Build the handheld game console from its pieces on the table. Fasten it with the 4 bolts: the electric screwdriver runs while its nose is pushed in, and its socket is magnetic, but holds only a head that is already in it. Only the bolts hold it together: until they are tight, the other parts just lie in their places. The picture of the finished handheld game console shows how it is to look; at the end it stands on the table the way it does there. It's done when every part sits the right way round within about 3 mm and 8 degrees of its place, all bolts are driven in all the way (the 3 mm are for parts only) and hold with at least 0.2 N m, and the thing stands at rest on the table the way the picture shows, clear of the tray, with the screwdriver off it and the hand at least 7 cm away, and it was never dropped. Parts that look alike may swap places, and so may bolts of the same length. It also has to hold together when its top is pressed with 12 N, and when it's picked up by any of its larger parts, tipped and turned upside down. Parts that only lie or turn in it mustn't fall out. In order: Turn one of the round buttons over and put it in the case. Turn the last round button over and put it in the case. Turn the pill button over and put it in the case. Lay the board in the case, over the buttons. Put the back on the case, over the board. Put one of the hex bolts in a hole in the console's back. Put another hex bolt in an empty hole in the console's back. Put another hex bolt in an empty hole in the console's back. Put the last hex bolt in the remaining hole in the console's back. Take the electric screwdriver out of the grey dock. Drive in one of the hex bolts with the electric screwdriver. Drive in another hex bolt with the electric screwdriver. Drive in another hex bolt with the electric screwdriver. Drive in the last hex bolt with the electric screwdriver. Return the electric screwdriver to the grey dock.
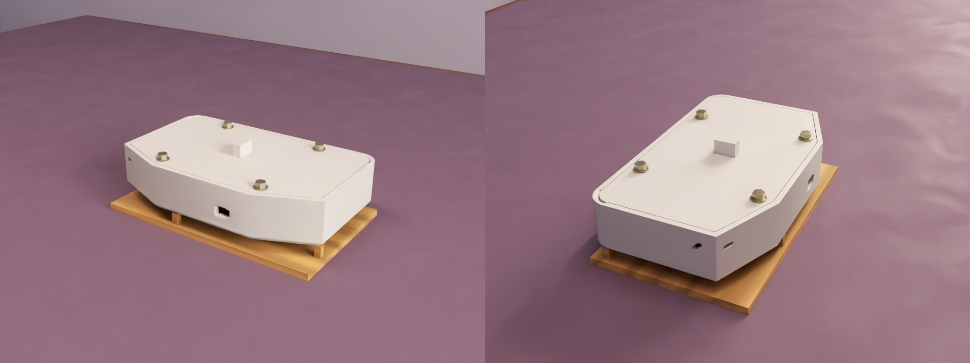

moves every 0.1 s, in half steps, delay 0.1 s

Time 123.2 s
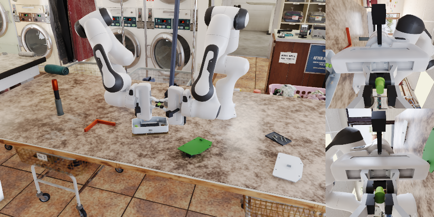C527 R496645560595500468501600502012e405559645 L497646559405500532500400500020e581548603

R475500507496500506500 L535502490
R484500502490500514500 L540502486
R503498490480498526500 L552502479499500498500
R520498480471496538500 L564504471495500491500
R534498475464492547500 L570506464485502476500
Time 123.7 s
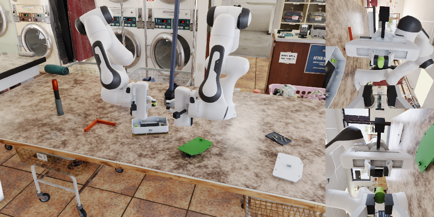C527 R493645560594509468487599491012e409555649 L509646555405502532498400501020e585547603

R534498475462490554500 L568508459475504460500
R536498481463486556500 L567514455471504449500
R535500490462482554500 L565518455467504444500
R531506497462478554500 L561516457467506444500
R527510503464476553500 L564514458469508443500
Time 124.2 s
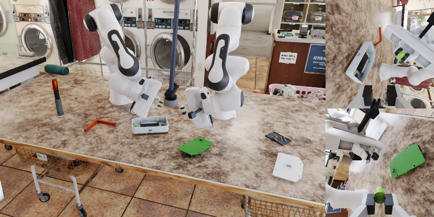C527 R500645555588539471452577458012e419553650 L525650545413540530465409521020e589543612

R524514506466472553500 L566514459468508441500
R519516512468468552500 L565514457468510441500
R518518519470464553500 L565512457470512441500
R515520524472460553500 L563512456473512442500
R512524528475458549500 L560508453473512444500
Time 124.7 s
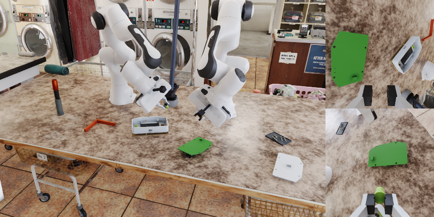C527 R506649558566571478444527422012e431550653 L545654533453587516427452548020e591541619

R507528531479456548500 L558510454476512445500
R503530539483454547500 L550508461481510452500
R499534545485452546500 L540506471484510461500
R492538550488448545500 L530504478488508472500
R487542553495446544500 L521504486493504481500
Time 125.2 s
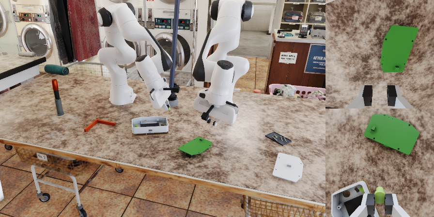C527 R507657568539591486480494402012e438549657 L558656523494600502421494561020e590541618

R482544557498446543500 L509502495497502491500
R484546561500448540500 L501500497
R482546557502452535500
R484546550506458530500 L500500500
R488548536506468521500
